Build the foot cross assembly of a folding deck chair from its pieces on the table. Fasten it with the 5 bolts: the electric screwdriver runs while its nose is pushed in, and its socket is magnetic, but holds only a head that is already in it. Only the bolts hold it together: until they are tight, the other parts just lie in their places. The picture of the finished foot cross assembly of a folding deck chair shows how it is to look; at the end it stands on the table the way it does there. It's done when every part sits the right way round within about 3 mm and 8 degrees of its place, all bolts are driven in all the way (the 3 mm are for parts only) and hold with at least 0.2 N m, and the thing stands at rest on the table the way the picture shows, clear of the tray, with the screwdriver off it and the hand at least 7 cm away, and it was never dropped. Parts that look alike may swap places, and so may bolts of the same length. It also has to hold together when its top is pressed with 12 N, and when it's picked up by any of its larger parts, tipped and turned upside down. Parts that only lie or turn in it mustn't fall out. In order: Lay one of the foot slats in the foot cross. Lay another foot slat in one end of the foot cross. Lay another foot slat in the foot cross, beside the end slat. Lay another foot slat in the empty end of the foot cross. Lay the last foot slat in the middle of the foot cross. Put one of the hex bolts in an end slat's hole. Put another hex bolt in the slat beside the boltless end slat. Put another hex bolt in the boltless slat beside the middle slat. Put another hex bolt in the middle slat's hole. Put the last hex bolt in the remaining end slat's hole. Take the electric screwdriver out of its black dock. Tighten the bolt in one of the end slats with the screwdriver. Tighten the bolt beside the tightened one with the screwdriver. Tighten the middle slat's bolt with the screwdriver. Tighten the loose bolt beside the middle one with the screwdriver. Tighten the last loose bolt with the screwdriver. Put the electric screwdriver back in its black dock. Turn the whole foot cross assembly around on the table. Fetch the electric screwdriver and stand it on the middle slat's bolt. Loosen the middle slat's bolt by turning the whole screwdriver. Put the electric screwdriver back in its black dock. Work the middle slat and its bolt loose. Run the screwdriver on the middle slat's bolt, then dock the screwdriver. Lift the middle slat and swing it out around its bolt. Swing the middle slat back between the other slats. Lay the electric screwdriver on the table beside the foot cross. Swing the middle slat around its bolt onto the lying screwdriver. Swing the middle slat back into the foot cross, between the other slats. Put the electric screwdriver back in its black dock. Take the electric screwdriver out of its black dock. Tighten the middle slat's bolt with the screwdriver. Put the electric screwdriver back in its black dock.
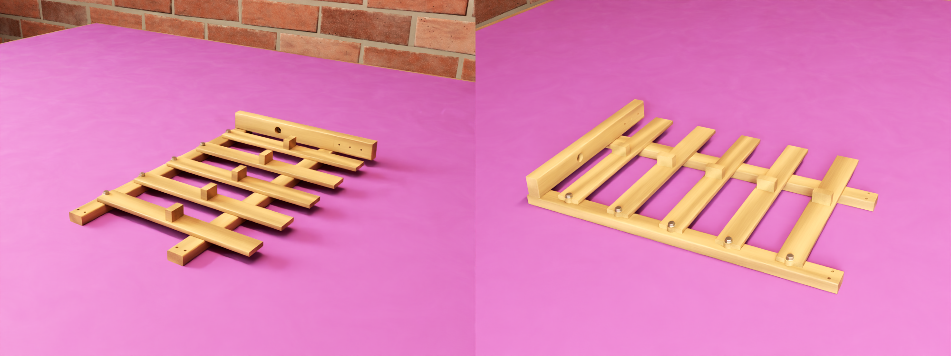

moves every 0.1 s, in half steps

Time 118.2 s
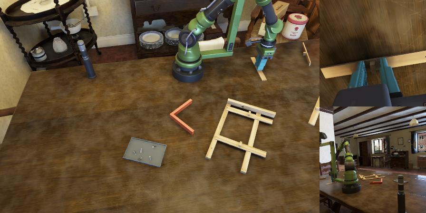C548 R628682481500600500503500400026e579569459

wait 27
R500500500500500500474
hold
hold
hold
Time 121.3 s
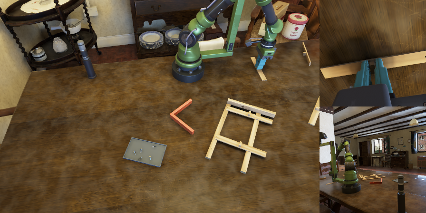C548 R628682481500600500503500400008e579569459

hold
hold
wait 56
R500496500
R500490500
